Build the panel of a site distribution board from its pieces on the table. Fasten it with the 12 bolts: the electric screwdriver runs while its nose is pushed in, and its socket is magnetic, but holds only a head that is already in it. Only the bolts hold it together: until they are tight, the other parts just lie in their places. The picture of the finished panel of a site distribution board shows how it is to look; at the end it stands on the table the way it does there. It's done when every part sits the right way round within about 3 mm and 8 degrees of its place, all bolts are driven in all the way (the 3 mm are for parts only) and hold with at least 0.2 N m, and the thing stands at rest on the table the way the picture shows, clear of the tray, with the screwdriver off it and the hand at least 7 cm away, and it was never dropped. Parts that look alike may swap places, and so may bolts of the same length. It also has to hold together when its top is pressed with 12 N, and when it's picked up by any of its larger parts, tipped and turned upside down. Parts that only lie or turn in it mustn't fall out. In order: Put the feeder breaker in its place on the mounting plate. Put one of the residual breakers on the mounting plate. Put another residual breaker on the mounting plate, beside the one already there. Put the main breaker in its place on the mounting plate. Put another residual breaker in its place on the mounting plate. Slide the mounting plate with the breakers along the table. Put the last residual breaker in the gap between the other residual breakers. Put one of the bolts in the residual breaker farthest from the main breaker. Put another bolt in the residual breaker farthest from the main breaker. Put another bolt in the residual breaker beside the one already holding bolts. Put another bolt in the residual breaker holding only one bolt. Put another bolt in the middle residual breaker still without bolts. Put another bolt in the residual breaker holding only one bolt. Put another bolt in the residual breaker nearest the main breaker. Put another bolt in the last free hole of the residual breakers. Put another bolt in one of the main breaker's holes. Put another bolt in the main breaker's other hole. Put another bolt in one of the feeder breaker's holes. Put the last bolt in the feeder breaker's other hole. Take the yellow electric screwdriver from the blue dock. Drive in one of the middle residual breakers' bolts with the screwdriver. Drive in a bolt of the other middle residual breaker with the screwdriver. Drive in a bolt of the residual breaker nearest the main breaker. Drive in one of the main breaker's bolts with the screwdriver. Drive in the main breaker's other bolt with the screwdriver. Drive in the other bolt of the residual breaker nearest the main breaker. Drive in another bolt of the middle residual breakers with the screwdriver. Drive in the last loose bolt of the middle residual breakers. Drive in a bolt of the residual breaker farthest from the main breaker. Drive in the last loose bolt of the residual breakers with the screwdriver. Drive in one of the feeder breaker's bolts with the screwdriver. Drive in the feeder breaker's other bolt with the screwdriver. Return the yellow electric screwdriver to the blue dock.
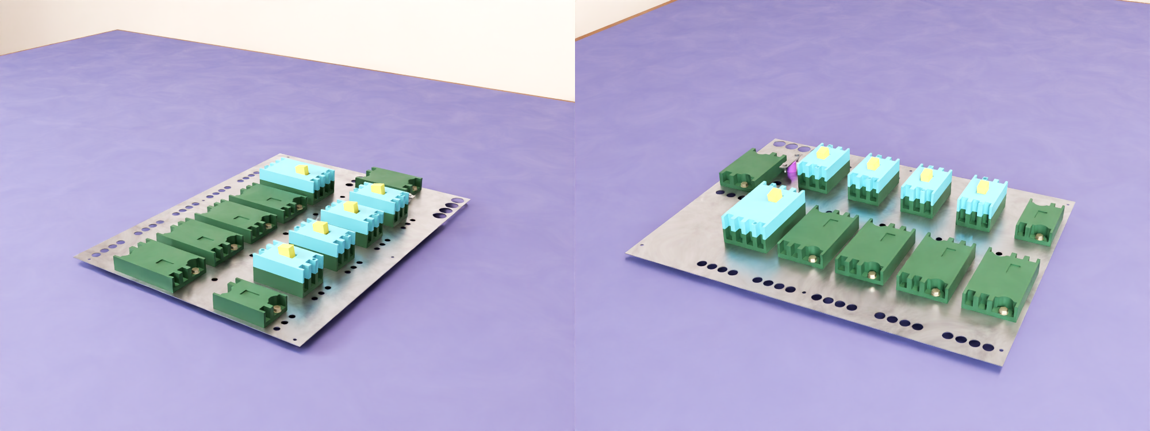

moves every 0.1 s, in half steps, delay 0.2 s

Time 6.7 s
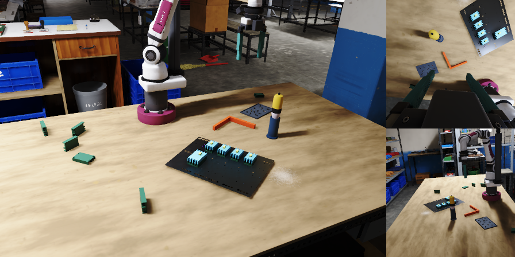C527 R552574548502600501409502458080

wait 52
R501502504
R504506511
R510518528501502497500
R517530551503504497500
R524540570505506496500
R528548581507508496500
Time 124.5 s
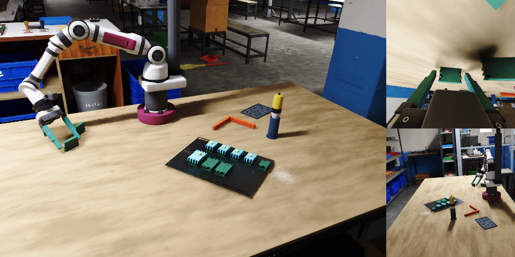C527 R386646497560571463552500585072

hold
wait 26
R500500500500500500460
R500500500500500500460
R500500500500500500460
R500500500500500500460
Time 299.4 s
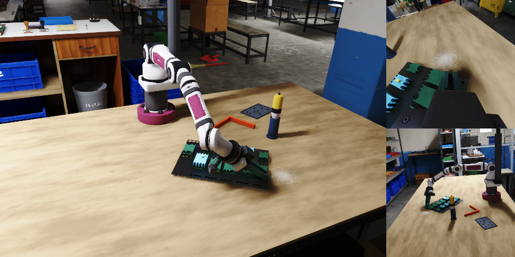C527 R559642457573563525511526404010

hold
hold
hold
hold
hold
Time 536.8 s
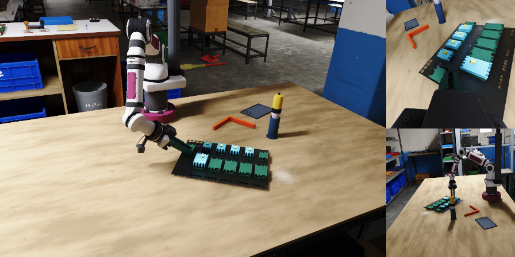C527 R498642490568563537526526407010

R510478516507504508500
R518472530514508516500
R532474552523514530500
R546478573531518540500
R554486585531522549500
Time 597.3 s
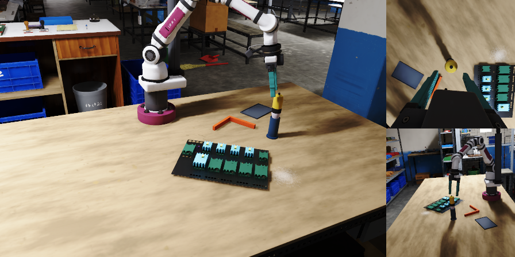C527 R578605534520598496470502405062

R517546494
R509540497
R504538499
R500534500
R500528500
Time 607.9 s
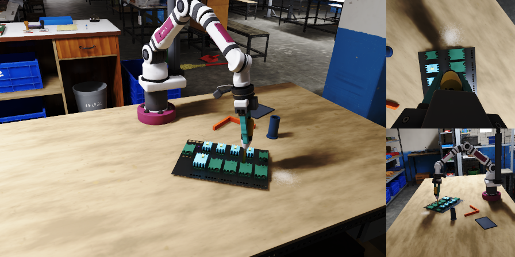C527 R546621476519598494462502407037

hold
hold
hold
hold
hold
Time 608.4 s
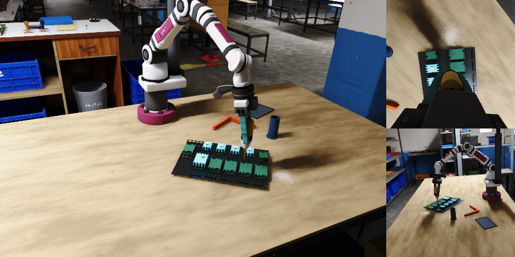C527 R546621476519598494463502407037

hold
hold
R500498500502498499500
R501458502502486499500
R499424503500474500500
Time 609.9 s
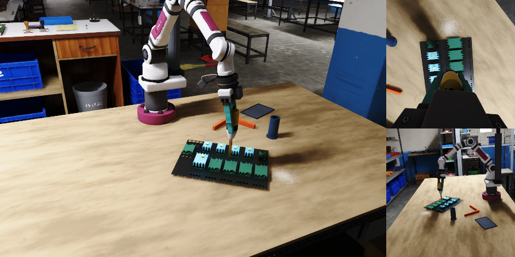C527 R533614478519598494462502408037

hold
hold
hold
hold
hold
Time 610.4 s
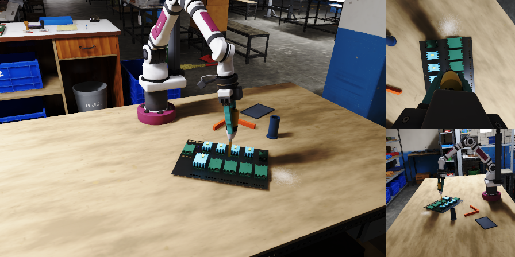C527 R533614478519598494462502408037

hold
hold
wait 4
R500500500
R498504501
R499508503
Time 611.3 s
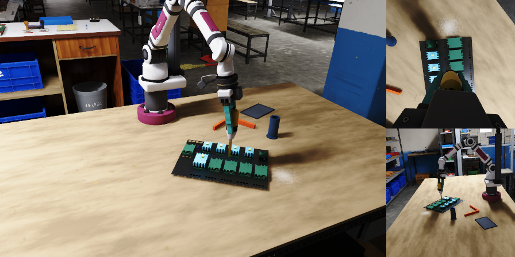C527 R533614478519598494462502408037

R499508503
R501508502
R500508500
R500510500
R500510500
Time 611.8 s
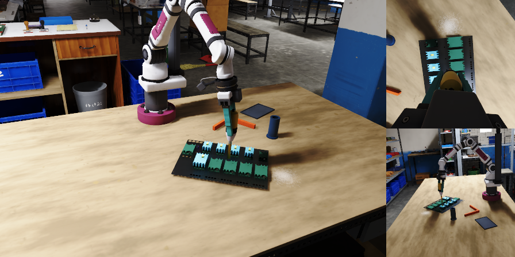C527 R533617479519598494462502408037

R500508500
R500508500
R500508500
R500508500
hold
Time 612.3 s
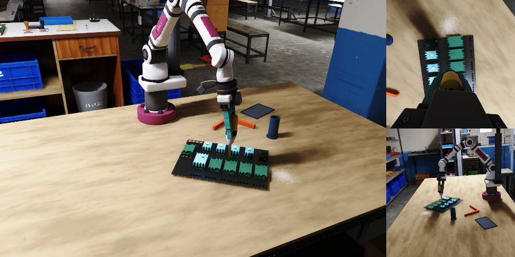C527 R533619478519598494462502408037

R501508502
hold
hold
hold
R499506503
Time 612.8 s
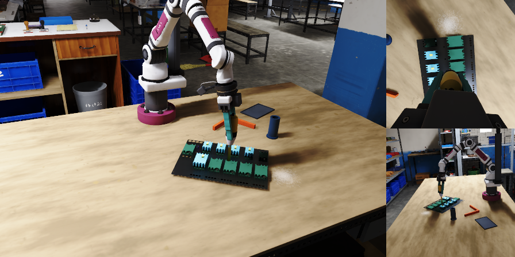C527 R533620478519598494462502408037

hold
R500508500
hold
hold
hold
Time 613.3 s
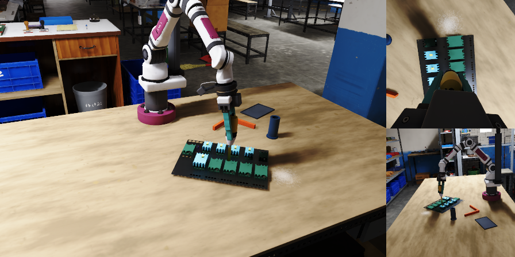C527 R533620478519598494462502408037

hold
hold
hold
R500506500
hold
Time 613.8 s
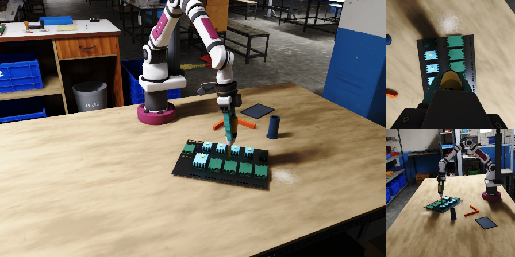C527 R533620478519598494462502408037

hold
hold
R500506500
hold
R501506502
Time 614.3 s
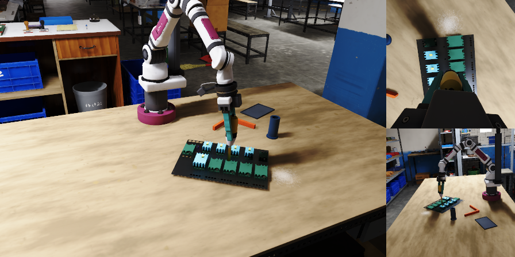C527 R533621478519598494462502408037

hold
R498506501
hold
R500506500
hold
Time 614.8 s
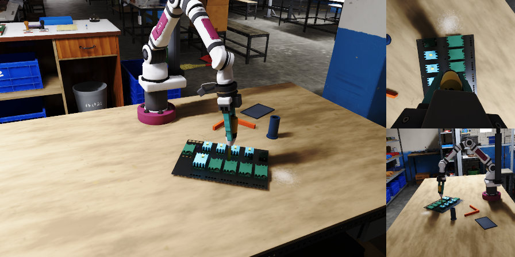C527 R533621478520598494462502408037

R500508500
hold
hold
hold
hold
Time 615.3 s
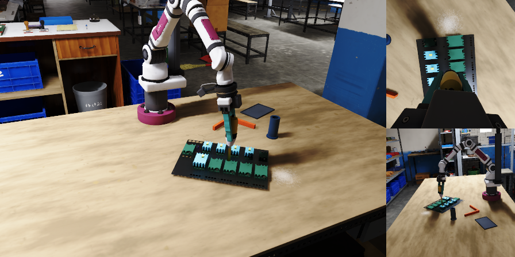C527 R533621478519598494462502408037

R501508502
hold
hold
hold
hold
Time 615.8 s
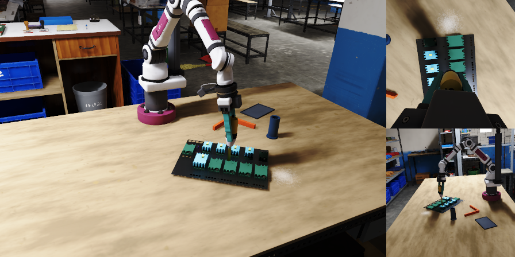C527 R533621478519598494462502408037

hold
hold
hold
hold
hold
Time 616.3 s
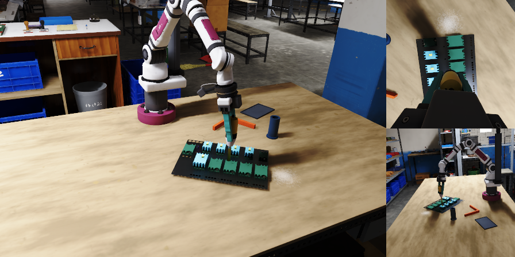C527 R533621478519598494462502408037

hold
hold
hold
hold
hold
hold
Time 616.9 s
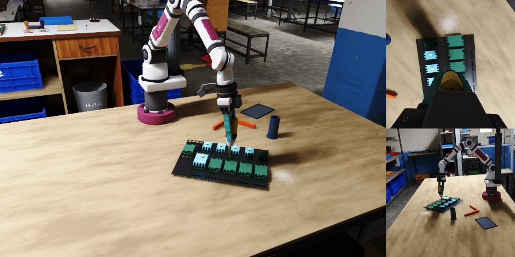C527 R533621478519598494462502408037

hold
hold
hold
hold
hold
hold
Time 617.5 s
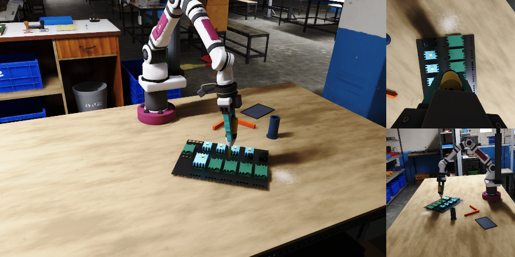C527 R533621478519598494462502408037

hold
hold
hold
hold
hold
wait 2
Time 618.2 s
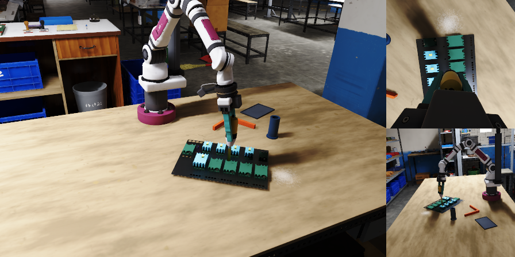C527 R533621478519598494462502408037

hold
hold
hold
hold
R500498500500498500500
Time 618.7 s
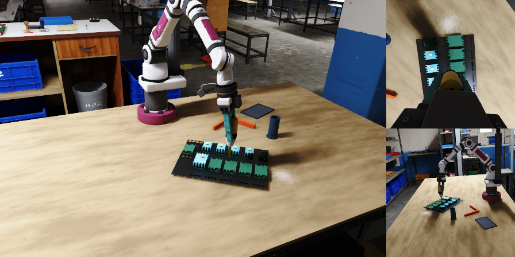C527 R533621478519598494462502408037

R501460502500484500500
R499424503500474500500
R491438503500482500500
R482478504502498499500
R464502506502510499500
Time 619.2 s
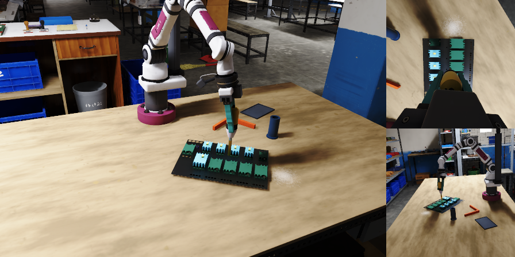C527 R532611479520598496473502404037

R450508508500516500500
R453512510500514500500
R463514508501512502500
R479510505
R490504501
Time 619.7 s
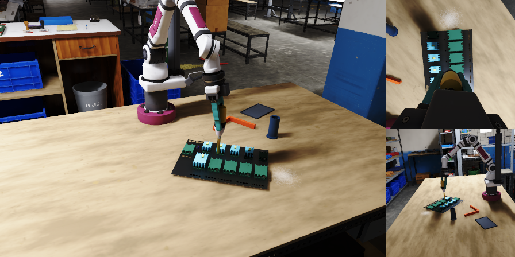C527 R522613481520598494463502407037

hold
R500500500
hold
R500498500
hold
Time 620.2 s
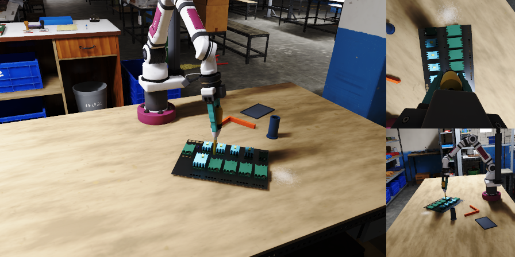C527 R521614481519598494462502407037

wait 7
R500500500
R500504500
R498508501
R498508501
R500508500
R500510500
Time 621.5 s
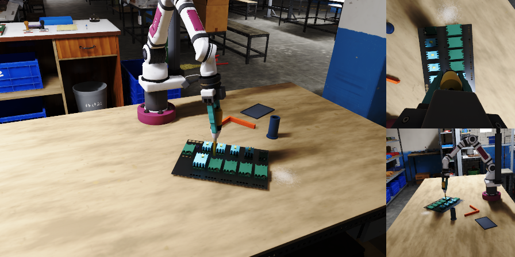C527 R520616481519598494462502407037

R500510500
R500508500
R500508500
R501508502
R501506502
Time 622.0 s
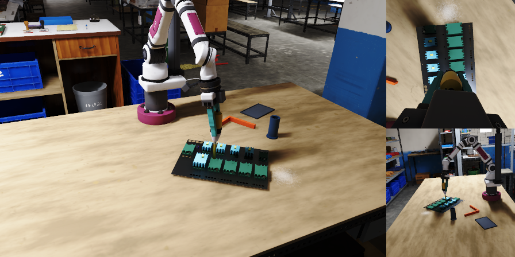C527 R520619481519598494462502407037

hold
R500504500
R500506500
hold
R500506500
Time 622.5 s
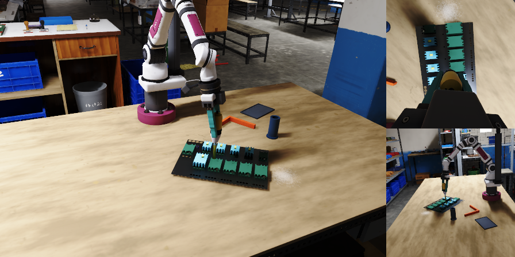C527 R521620481519598494462502407037

hold
hold
R499506503
hold
R500506500
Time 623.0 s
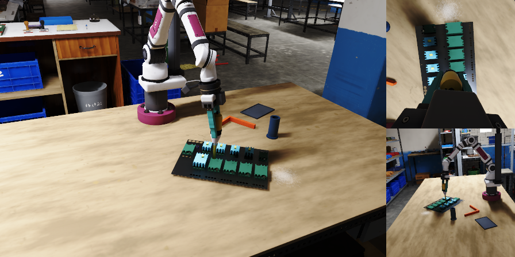C527 R521620481519598494462502407037

hold
hold
R500506500
R500508500
hold
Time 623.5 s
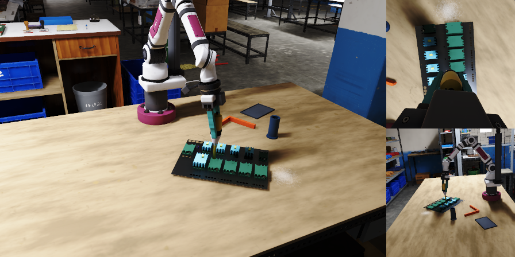C527 R521620481519598494462502407037

hold
hold
hold
hold
hold
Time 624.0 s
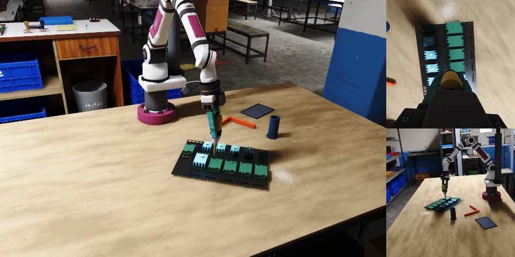C527 R521621481519598494462502407037

R500508500
hold
hold
hold
hold
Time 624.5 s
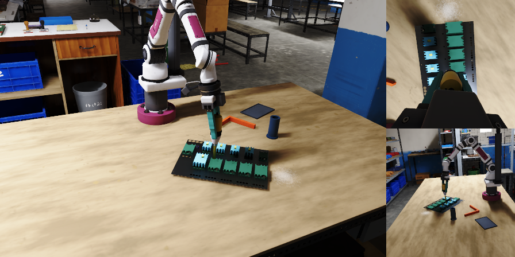C527 R521621481519598494462502407037

hold
hold
hold
hold
R500508500
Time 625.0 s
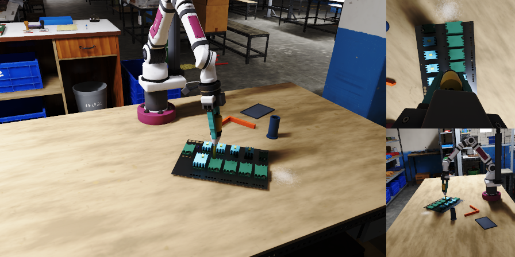C527 R521621481519598494462502407037

hold
hold
hold
hold
hold
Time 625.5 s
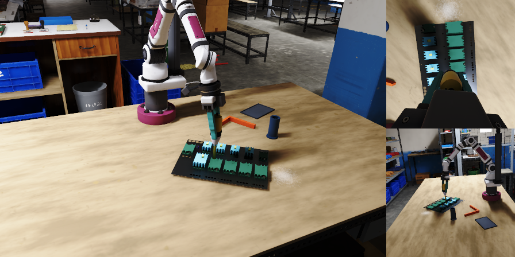C527 R521621481519598494462502407037

hold
hold
hold
hold
hold
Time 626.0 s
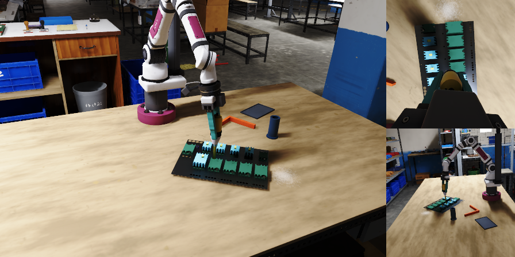C527 R521621481519598494463502407037

hold
hold
hold
R498472501500490500500
R499428503500476500500
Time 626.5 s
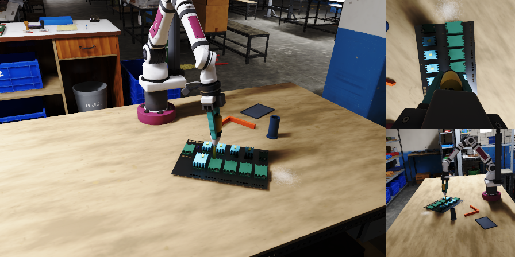C527 R521621481519598495463502407037

R496428506500478500500
R491466510500490500500
R480494522500500500500
R464500537500506500500
R450500551500508500500
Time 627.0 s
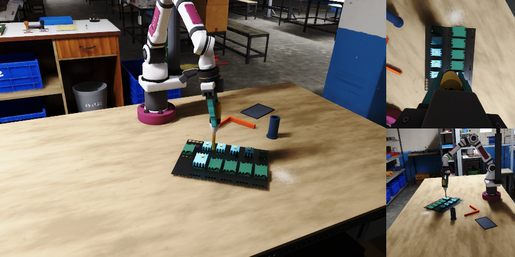C527 R518611484520598496474502404037

R438502561500510500500
R437504564503512501500
R440506560503512501500
R453508548503508501500
R469510534501506502500
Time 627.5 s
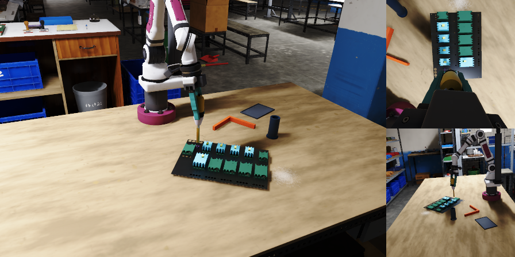C527 R503612499521598494464502407037

R483510518
R492506507
hold
R500500500
hold
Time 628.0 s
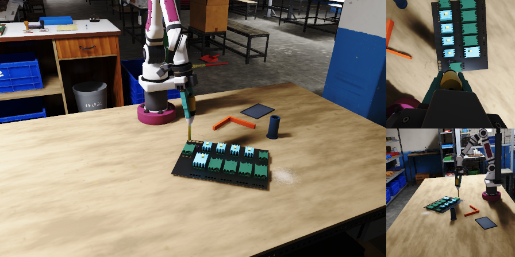C527 R498614504520598494462502408037

hold
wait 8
R499500503
R497504503
R497508503
R499510503
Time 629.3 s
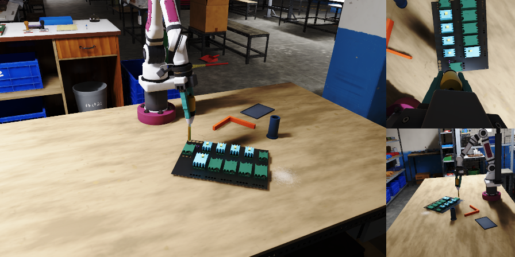C527 R498615504520598493462502408037

R501510502
R500510500
R500508500
R500508500
R502508499
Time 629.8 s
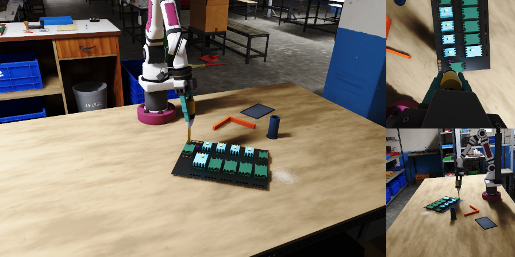C527 R498618504520598494462502408037

R502508499
R500508500
R501508502
R501506502502500499500
R501506502
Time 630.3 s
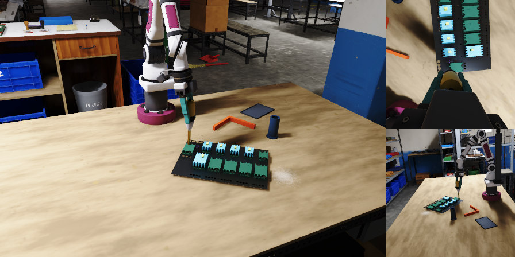C527 R498620504519598493462501408037

hold
R501506502
R501508502
hold
hold
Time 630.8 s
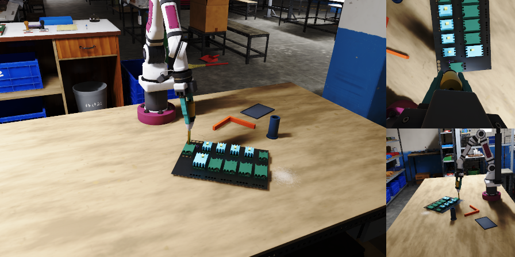C527 R498620504520598493462501408037

R500506500
hold
R499506503
R499506503
hold
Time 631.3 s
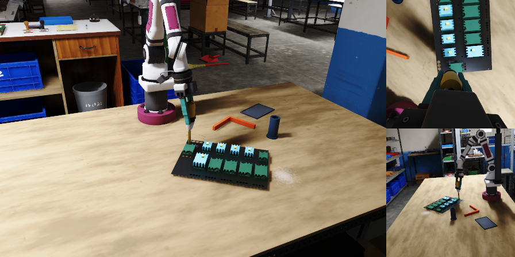C527 R498620504520598493462501408037

R500508500
hold
hold
hold
hold
